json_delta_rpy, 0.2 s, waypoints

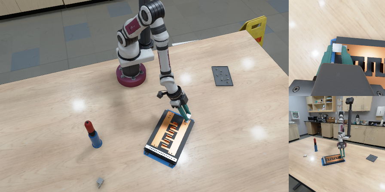R 369 185 48, 35 36 -87, 72 -70 0, 21. Camera 839 -153 972, -57 15 -81, 29 96 -2

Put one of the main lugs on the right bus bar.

{"arm": {"position": {"x": 0.1, "y": -0.1, "z": -3.7}, "grip": 0.00}}
